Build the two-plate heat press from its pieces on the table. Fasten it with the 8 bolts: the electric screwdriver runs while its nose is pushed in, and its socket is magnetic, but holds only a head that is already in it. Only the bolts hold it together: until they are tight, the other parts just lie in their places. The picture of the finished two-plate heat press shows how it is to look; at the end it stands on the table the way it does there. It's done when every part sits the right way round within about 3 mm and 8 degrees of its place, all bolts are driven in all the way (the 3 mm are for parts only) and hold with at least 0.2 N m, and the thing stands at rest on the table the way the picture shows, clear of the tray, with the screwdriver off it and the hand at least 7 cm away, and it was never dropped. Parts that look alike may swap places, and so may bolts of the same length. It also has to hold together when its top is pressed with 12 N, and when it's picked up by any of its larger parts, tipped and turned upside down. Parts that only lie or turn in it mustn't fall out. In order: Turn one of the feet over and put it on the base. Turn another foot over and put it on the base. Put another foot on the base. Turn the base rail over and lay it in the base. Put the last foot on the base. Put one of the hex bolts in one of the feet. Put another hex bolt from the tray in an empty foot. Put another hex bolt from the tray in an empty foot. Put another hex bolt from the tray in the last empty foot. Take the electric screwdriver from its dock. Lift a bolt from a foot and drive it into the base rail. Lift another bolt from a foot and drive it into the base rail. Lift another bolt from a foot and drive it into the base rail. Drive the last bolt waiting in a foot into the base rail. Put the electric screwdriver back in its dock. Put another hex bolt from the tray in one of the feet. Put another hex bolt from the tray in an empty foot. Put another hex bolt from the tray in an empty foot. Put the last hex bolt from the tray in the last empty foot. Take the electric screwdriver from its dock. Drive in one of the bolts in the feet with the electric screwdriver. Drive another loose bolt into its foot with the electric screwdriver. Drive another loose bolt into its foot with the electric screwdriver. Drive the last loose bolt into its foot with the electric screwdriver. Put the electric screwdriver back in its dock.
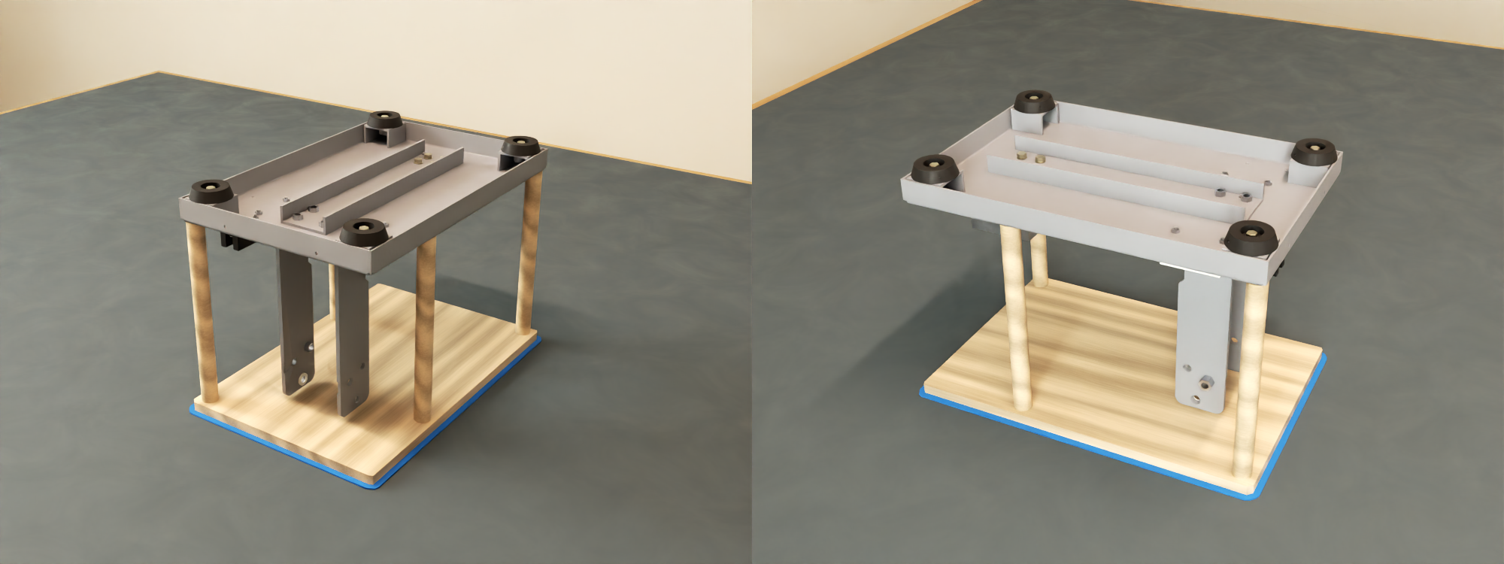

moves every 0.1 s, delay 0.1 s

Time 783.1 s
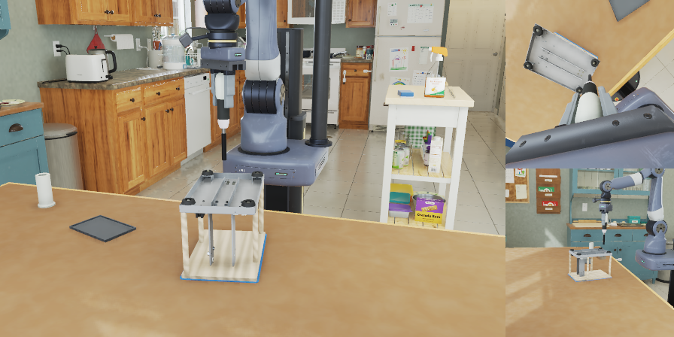C516 R481535518499600500446500584034e504448594

R483498503500533500500
R483498503500532500500
R484498503500529501500
R486498502500523501500
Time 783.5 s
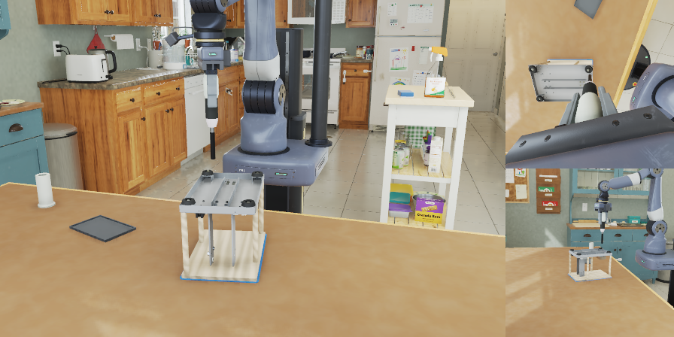C516 R473534519499600501492499600034e503448593

R490499502499515500500
R495500501499507500500
R499499501500502500500
hold
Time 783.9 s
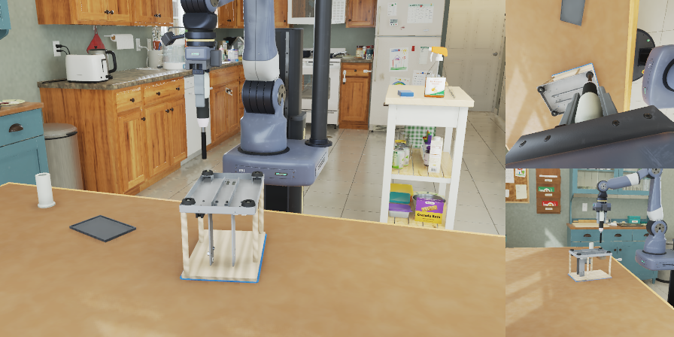C516 R470535520499600500511500599034e502448593

hold
hold
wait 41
R500504502496500498500
R500511504491500495500
